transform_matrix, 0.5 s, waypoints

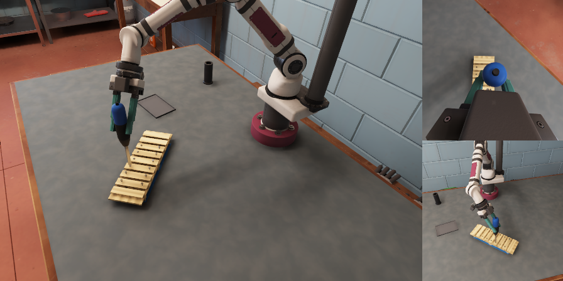R 535 -60 185, 41 40 -82, 69 -72 0, 34. Camera 667 580 685, -42 -63 -66, -85 53 4
matrix: 0.591 0.694 0.412 0.535 0.568 -0.720 0.399 -0.060 0.573 -0.002 -0.819 0.185; gripper: 0.034

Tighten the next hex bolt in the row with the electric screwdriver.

matrix: 0.620 0.650 0.440 0.556 0.529 -0.760 0.377 -0.038 0.580 -0.001 -0.815 0.196; gripper: 0.000
